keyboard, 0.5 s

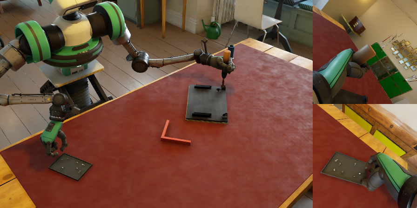R -394 921 953, 19 97 -11, -55 1 -83, 5, tips 17 32 107, 18 62 108, 6 43 74, -10 40 66, -22 40 59. L 367 779 1413, 17 -3 -99, -99 2 -17, 0, tips 14 -47 121, 23 -44 123, 5 -46 123, -9 -34 66, -21 -36 66. Base. Camera 1720, 0 58 82, 100 0 0

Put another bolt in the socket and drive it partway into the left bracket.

L> a9 r2 s1 i1 l3
